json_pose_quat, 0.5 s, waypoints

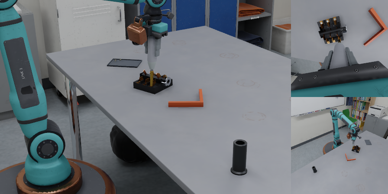R 415 -289 176, 1 6 -100, -18 -98 -7, 38. Base. Camera -1161 -1178 764, 79 47 -40, 49 -87 -3
{"arm": {"position": [0.415, -0.289, 0.176], "rotation": [0.033, -0.996, 0.088, -0.002], "gripper": 0.038}, "base": [0.000, 0.000, 0.000]}

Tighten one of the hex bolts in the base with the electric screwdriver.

{"arm": {"position": [0.404, -0.347, 0.162], "rotation": [0.222, -0.971, 0.088, -0.020], "gripper": 0.028}}
